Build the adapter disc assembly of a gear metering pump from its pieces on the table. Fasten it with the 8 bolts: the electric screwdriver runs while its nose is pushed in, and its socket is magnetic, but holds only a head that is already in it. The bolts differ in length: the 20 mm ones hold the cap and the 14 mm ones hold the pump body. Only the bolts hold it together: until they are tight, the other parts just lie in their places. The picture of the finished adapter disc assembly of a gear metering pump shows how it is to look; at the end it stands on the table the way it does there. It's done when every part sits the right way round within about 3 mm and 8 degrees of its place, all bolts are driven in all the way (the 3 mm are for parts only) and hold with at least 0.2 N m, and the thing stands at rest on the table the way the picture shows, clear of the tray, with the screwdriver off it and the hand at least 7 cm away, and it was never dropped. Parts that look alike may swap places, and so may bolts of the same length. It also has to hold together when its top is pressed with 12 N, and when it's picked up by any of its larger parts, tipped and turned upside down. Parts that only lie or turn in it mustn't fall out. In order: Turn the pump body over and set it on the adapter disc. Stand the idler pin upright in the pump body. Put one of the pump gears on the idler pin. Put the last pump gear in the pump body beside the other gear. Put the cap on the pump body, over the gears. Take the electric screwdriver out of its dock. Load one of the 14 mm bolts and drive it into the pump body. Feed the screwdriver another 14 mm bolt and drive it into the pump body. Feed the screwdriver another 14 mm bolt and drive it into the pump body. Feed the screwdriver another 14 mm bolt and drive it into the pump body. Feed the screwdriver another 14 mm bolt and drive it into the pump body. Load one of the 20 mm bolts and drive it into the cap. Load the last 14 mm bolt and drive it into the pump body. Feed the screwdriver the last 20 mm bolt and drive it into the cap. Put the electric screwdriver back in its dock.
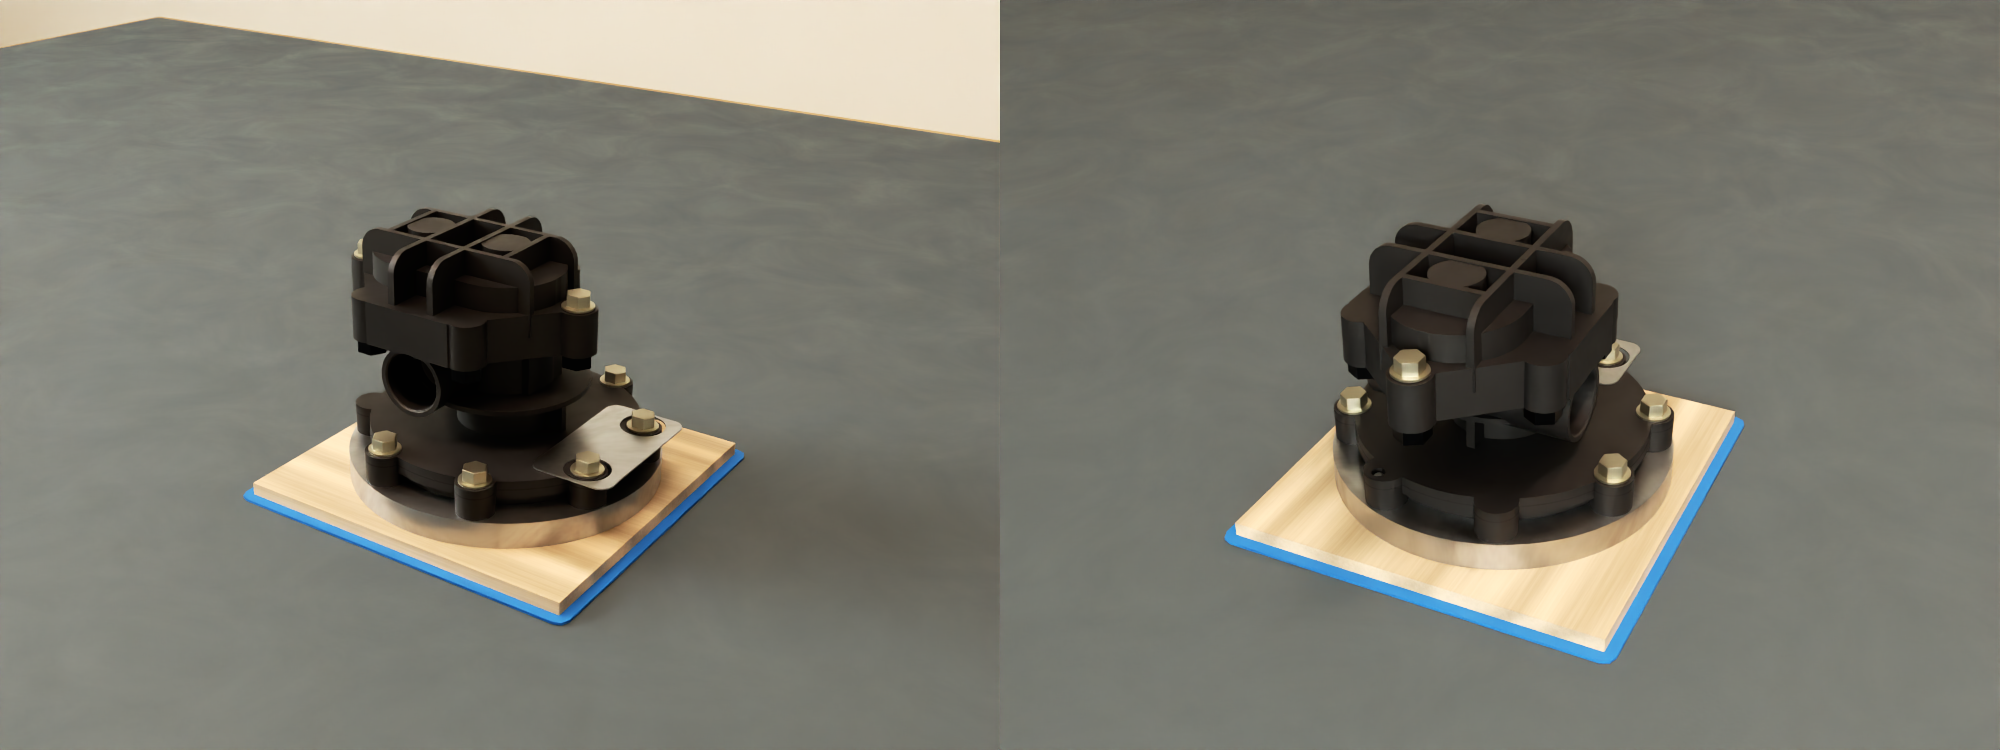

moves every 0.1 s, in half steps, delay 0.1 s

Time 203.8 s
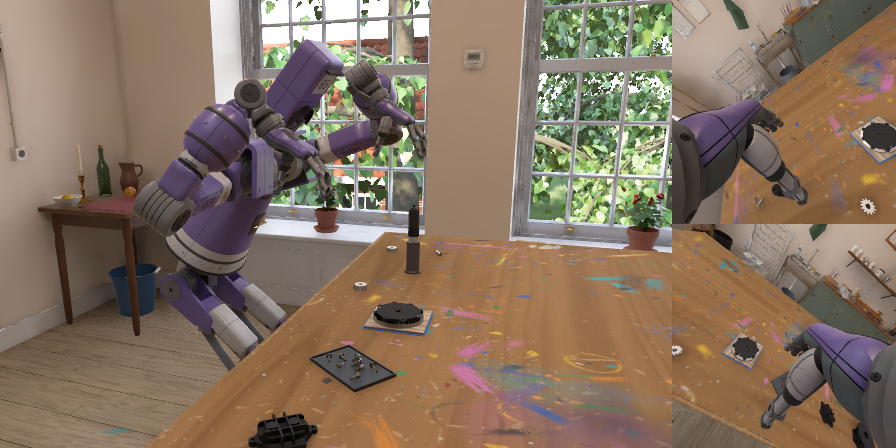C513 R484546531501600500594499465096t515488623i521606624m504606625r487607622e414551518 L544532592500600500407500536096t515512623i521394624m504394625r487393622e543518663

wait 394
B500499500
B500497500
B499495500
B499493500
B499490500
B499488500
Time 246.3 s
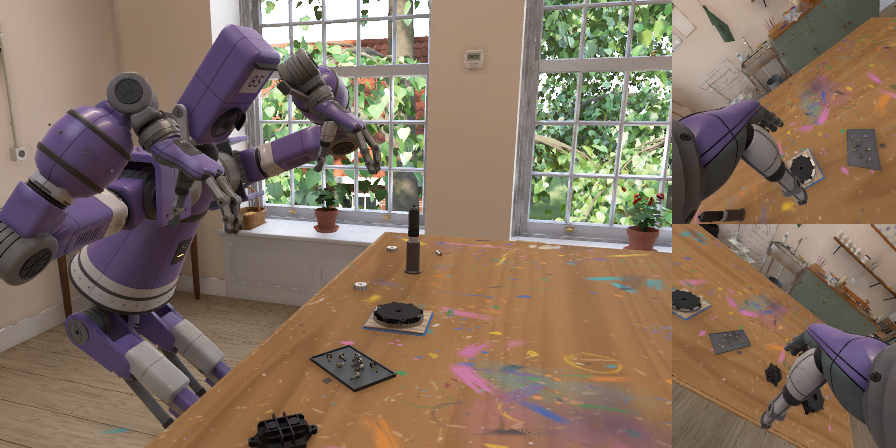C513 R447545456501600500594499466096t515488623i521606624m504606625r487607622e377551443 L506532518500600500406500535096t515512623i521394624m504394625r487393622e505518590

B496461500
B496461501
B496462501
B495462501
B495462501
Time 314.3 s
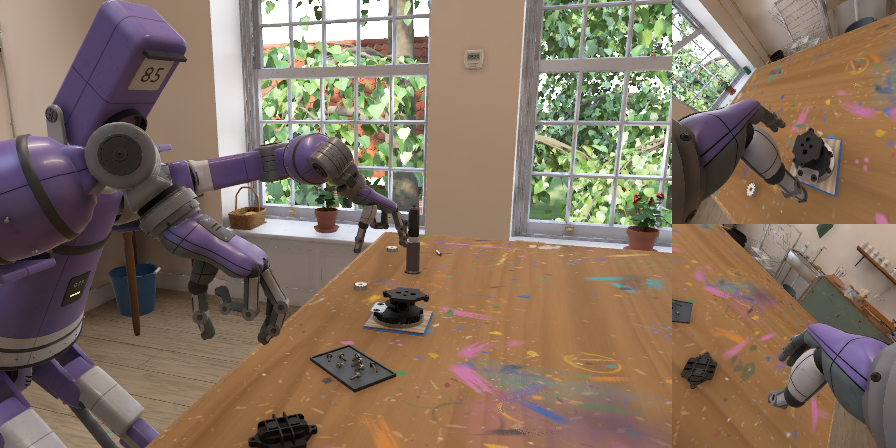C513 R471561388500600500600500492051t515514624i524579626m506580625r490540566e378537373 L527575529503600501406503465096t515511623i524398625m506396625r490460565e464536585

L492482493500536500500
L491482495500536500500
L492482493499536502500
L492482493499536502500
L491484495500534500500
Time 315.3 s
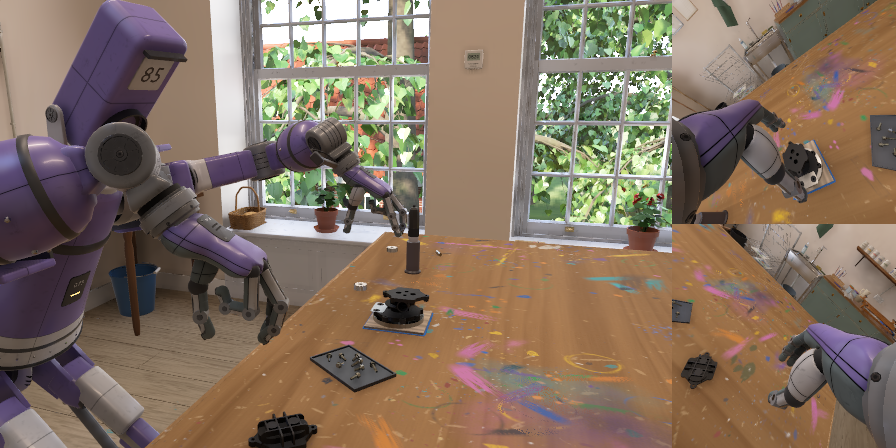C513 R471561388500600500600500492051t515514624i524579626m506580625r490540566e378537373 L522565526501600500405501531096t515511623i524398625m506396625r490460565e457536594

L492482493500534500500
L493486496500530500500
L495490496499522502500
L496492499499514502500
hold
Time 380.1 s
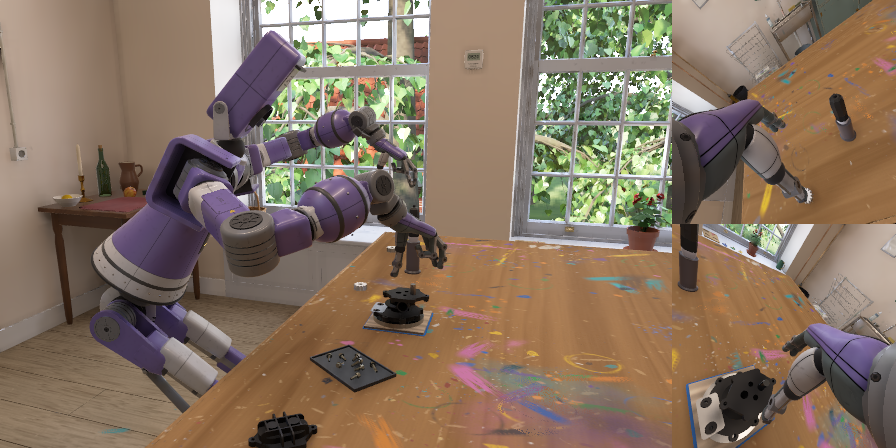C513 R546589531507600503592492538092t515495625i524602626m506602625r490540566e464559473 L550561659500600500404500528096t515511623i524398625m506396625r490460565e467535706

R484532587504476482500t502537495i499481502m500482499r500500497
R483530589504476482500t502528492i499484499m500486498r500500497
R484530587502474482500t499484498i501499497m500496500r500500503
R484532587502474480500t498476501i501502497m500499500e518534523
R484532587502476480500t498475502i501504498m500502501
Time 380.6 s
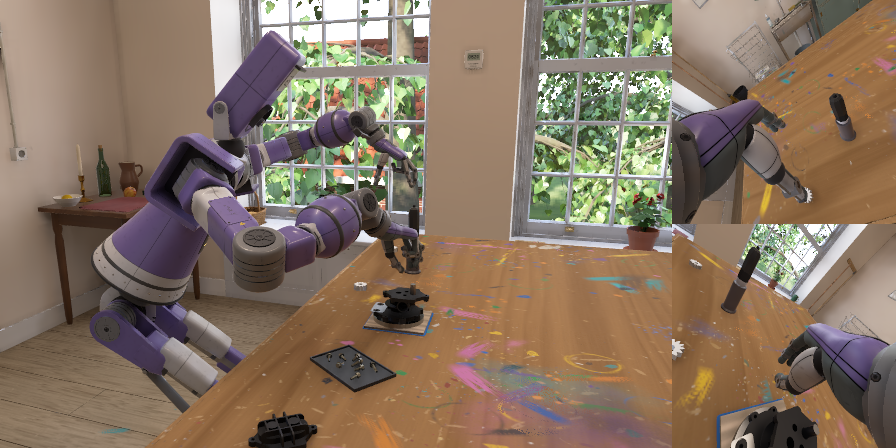C513 R542597555522597509579477557024t517538622i523576627m506579624r490540562e467568478 L550561659500600500404500528096t515511623i524398625m506396625r490460565e467536706

R484530587500476481500
R483530589500476481500
R484530587500478481500
R485530584498478480500
R486528573497480482500
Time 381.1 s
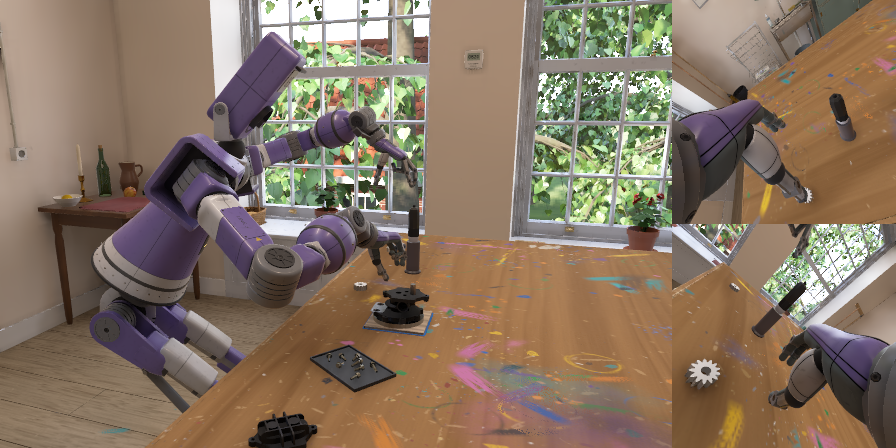C513 R539605579536592515559464573052t515513624i524580625m506581625r490540566e473580488 L550561659500600500404500528096t515511623i524398625m506396625r490460565e468536706

R488522557499486485500
R491516541499490489500
R495508522500494494500
hold
hold
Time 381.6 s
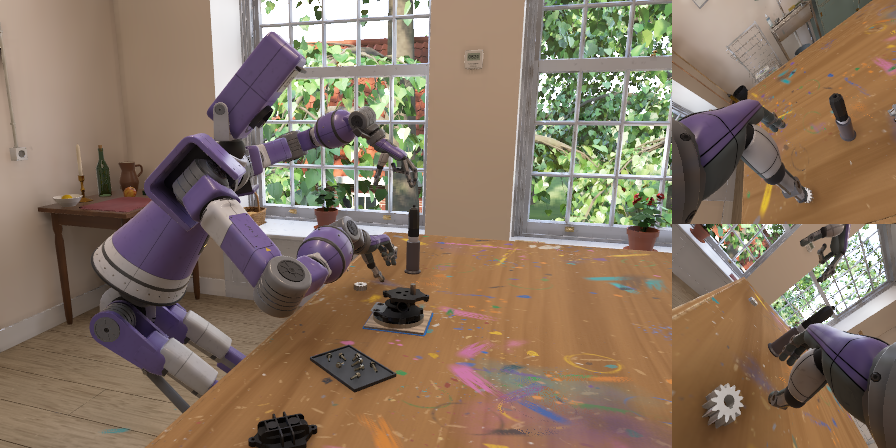C513 R536610593545587519545460580052t515513624i524580625m506581625r490540566e475587496 L550561659500600500404500528096t515511623i524398625m506396625r490460565e468536706

hold
hold
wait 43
R500500500499498502500
R496494499497496503500
R490488497494494504500
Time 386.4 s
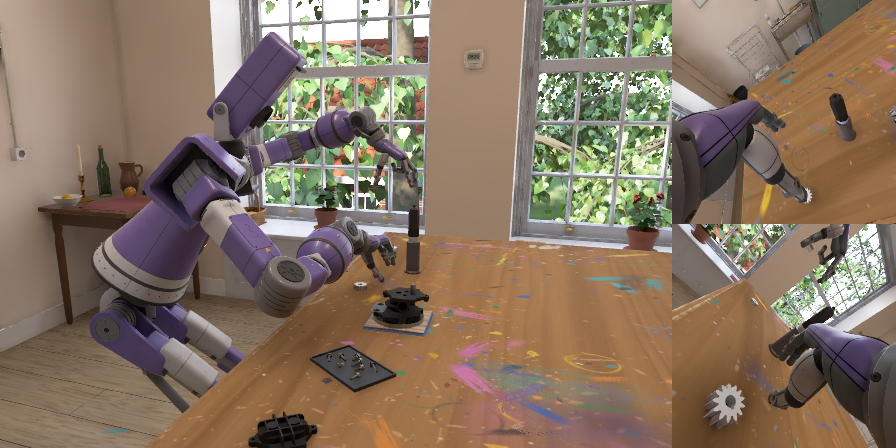C513 R536610593545587519544460580052t515513624i524580625m506581625r490540566e475587496 L550561659500600500404500528096t515511623i524398625m506396625r490460565e468536706

R485492495488488511500e521460488
R480500491484482516500
R478504491483478520500
R475508492482476522500
R475506492482476522500
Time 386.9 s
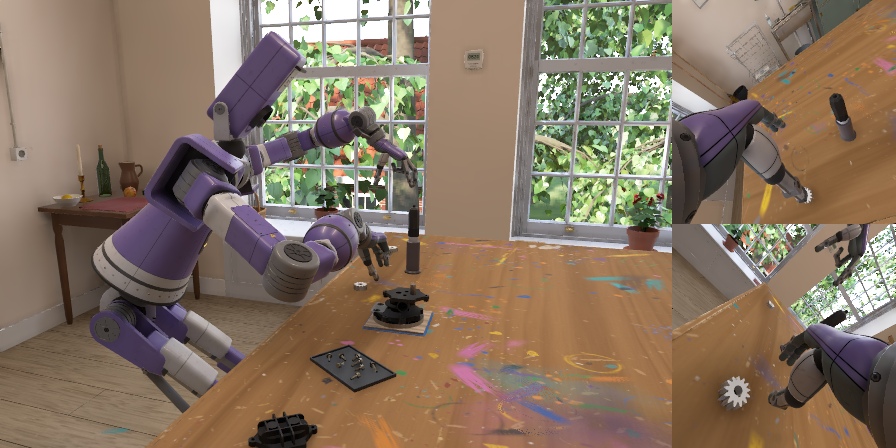C513 R531610591533593514537474589052t515513624i524580625m506581625r490540566e480577493 L550561659500600500404500528096t515511623i524398625m506396625r490460565e468536706

R477506493484476522500
R475506492486476523500
R473506491487476521500
R476506490489476522500
R480506491491478520500
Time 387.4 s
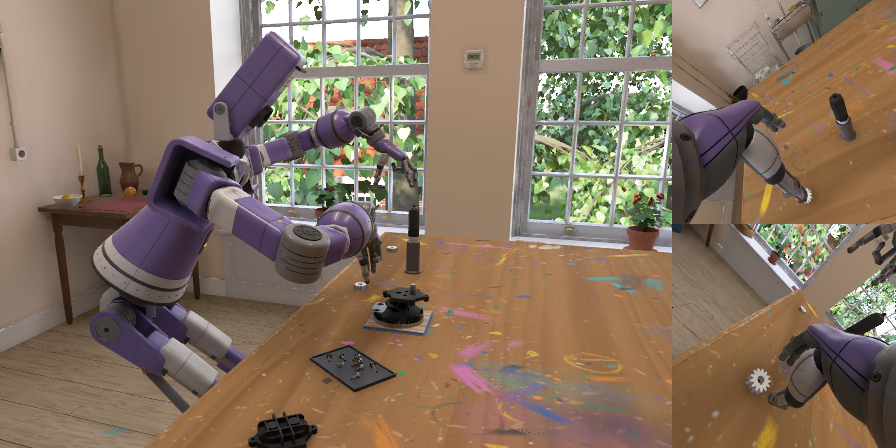C513 R524612588511599505519493598052t515513624i524580625m506581625r490540566e485569495 L550561659500600500404500528096t515511623i524398625m506396625r490460565e468536706

R485514495493486515500
R490524499496494507500
R496528499
R500526500
R502516501500500500500
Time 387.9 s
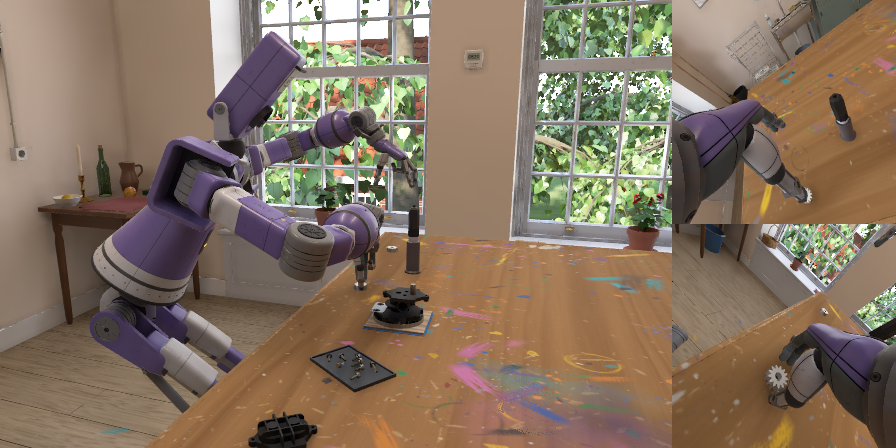C513 R520616587500600500508500600052t515513624i524580625m506581625r490540566e487570497 L550561659500600500404500528096t515511623i524398625m506396625r490460565e468536706

hold
hold
Rt500504500i500497500m500497500
Rt500510500i500492500m500492500
Rt500506500i500495500m500495500
Rt500505500i500495500m500495500
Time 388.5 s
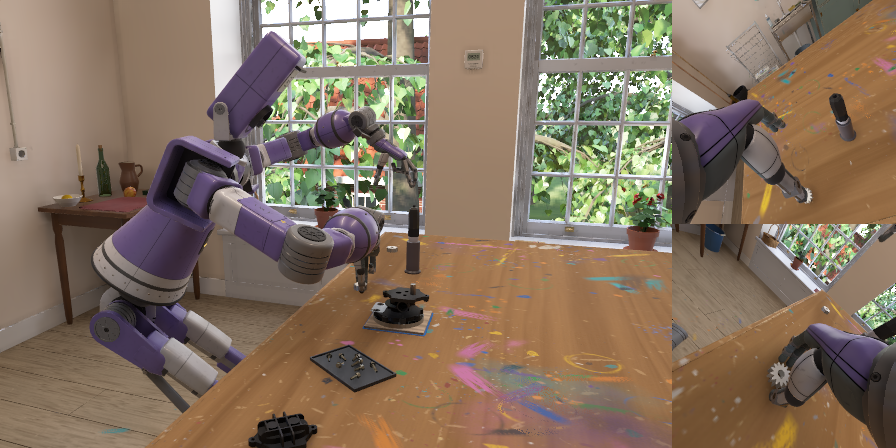C513 R520618587500600500508500600042t515518624i524575625m506576625r490540566e487571497 L550561659500600500404500528096t515511623i524398625m506396625r490460565e468536706

Rt500504500i500495500m500495500
Ri500495500m500495500
Rt500504500i500495500m500495500
Rt500505500i500495500m500495500
Rt500501500i500499500m500495500
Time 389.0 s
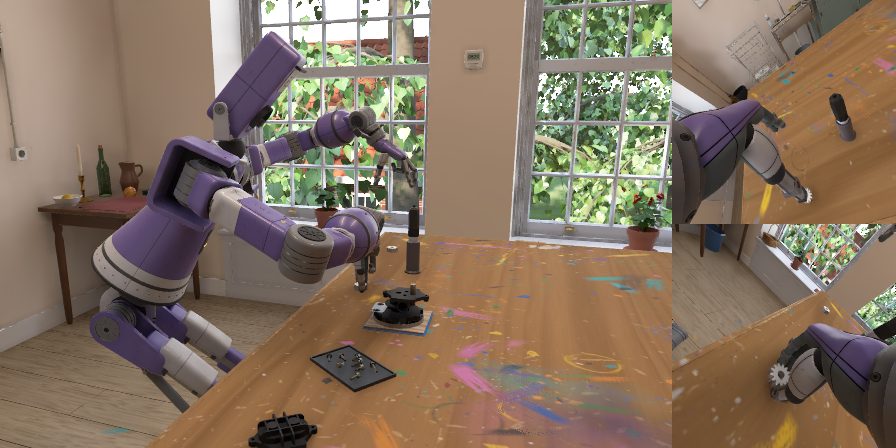C513 R520618587500600500508500600032t515522625i524570626m506569625r490540566e487571497 L550561659500600500404500528096t515511623i524398625m506396625r490460565e468536706

Rm500495500
Rt501507498i500496499m500498499
Rt501517496i499491498m500495497r500500498
Rt502525493i498487497m500492496r500500497
Rt502524493i498487496m500491496
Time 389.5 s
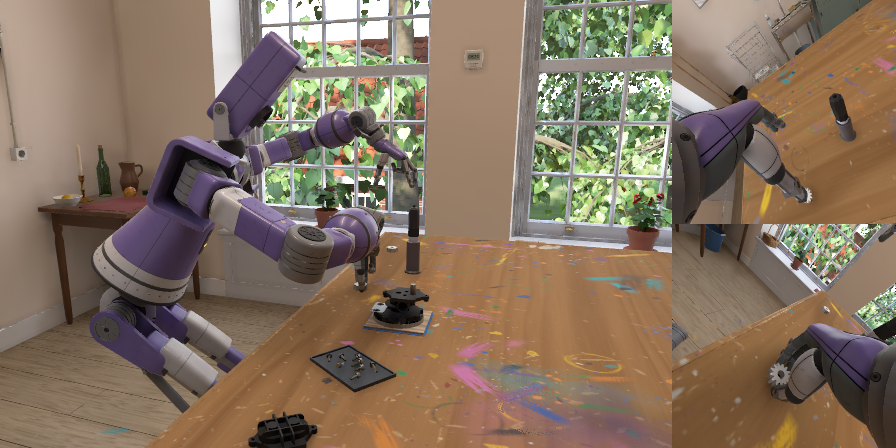C513 R520618587500600500508500600028t515524624i524569626m506565625r490540565e487571497 L550561659500600500404500528096t515511623i524398625m506396625r490460565e468536706

Ri498486496r500500497
Rr500500497
hold
Rr500500497
hold
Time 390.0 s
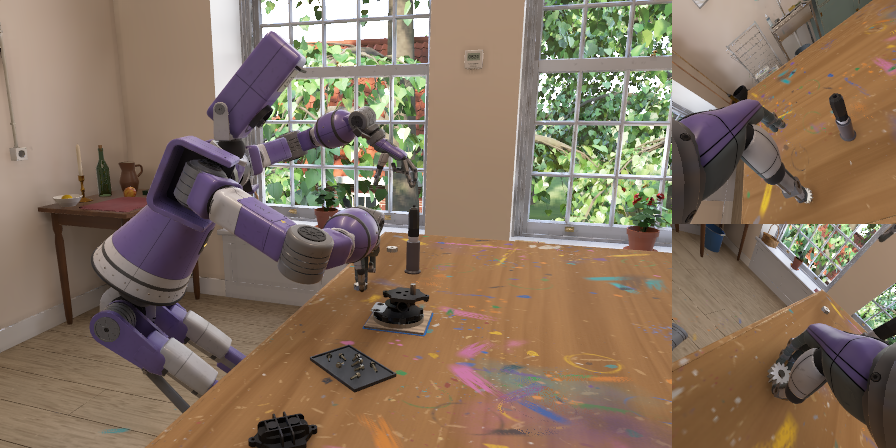C513 R520618587500600500508500600026t515526624i525568625m506565625r490540560e487571497 L550561659500600500404500528096t515511623i524398625m506396625r490460565e468536706

Rr500501497
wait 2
Rr500501499
Rt503522494
Rr500501499
Rr500501499
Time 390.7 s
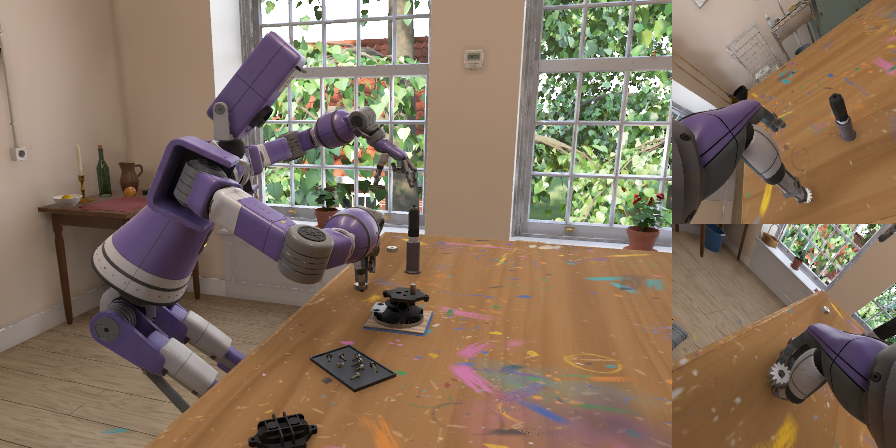C513 R520618587500600500508500600026t515526624i525567625m506565625r490542557e487571497 L550561659500600500404500528096t515511623i524398625m506396625r490460565e468536706

hold
hold
hold
hold
hold
hold
hold
hold
hold
hold
hold
hold
Ri497486496
hold
hold
Rm500491497
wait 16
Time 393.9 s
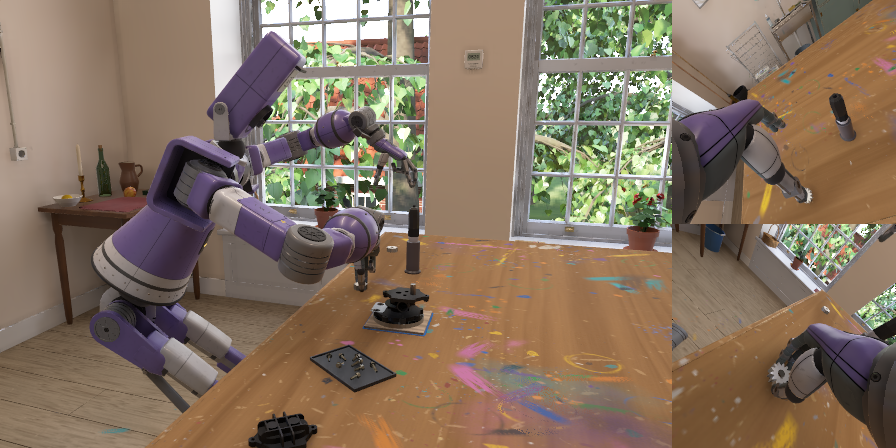C513 R520618587500600500508500600026t515526624i525567625m506565625r490543556e487571497 L550561659500600500404500528096t515511623i524398625m506396625r490460565e468536706

R500492500
R500474500e505482497
R504454495502504501500
R507440485501514503500
R509432478503524505500
R512428470504530508500
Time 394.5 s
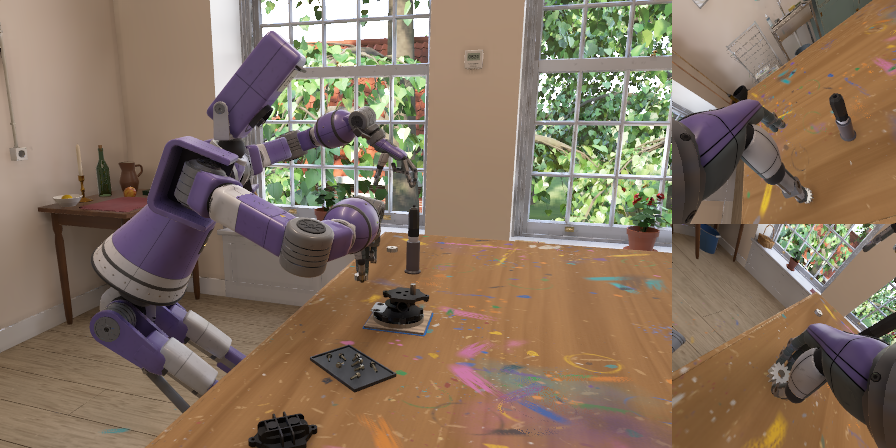C513 R520610586500600501512499599026t515526624i525567625m506565625r490543556e487566495 L550561659500600500404500528096t515511623i524398625m506396625r490460565e467536706

R513434468504534508500
R514442469504536508500
R515452467503534509500m500492497e485470474
R518464466503534509500
R519476466503536509500
